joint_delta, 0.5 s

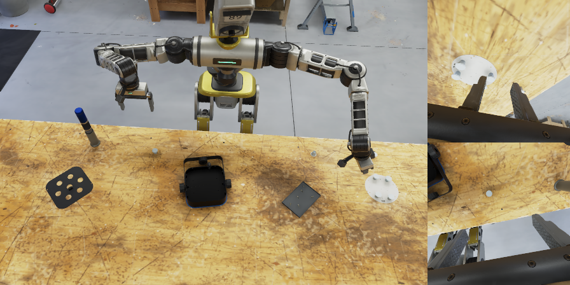R joints 66 83 -39 124 -76 114 -137, 305 -352 286, 0 0 -100, 1 -100 0, 110. L joints 100 72 -118 76 -106 82 -70, 409 589 113, -13 40 -91, -98 -22 4, 42. Torso joints 385. Base. Camera 1158 27 1245, -59 -5 -81, -8 100 0

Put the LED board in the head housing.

R500500500500500500500500 L361408486267517391523500 B500500500
